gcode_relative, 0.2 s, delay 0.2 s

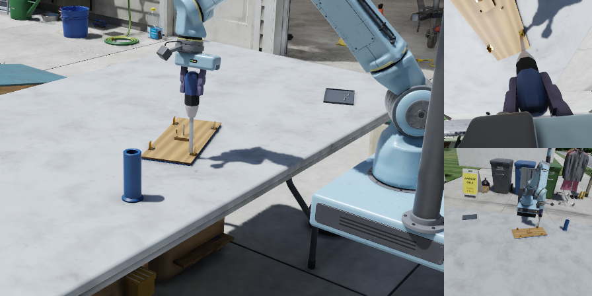R 571 170 182, -4 17 -98, -98 -21 0, 33. Base. Camera -459 1441 680, 54 -75 -37, -80 -60 4

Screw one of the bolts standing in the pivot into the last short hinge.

G91 G1 X0.2 Y-0.3 Z-0.5 A0.0 B0.0 C0.0 S23.0
